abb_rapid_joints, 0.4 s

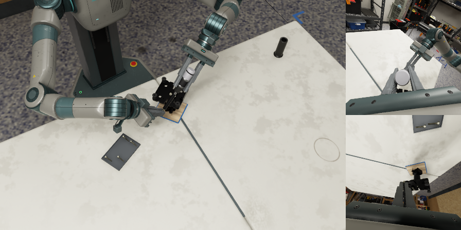R joints 75 35 -57 81 -74 82 -47, 699 -113 945, 0 68 -73, -100 0 0, 4. L joints 81 29 -58 93 -87 64 -157, 705 -20 1052, 25 -78 -57, -67 -57 47, 33. Torso joints 583. Base. Camera 1322 -527 2128, -42 32 -85, 59 81 1
T_ROB_R: MoveAbsJ [75.3,35.4,-57.0,81.2,-74.4,82.2,-46.8], vmax, fine, tool0;
T_ROB_R: g_MoveTo 3.8;
T_ROB_L: MoveAbsJ [80.5,29.1,-57.8,93.1,-86.5,63.6,-157.0], vmax, fine, tool0;
T_ROB_L: g_MoveTo 32.8;
Set_torso [582.6];
Set_base [0.0,0.0,0.0];

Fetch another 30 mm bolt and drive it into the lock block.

T_ROB_R: MoveAbsJ [75.9,34.9,-57.0,81.1,-74.4,82.3,-46.2], vmax, fine, tool0;
T_ROB_R: g_MoveTo 0.0;
T_ROB_L: MoveAbsJ [83.7,29.0,-60.9,95.3,-91.8,65.5,-133.3], vmax, fine, tool0;
T_ROB_L: g_MoveTo 17.7;
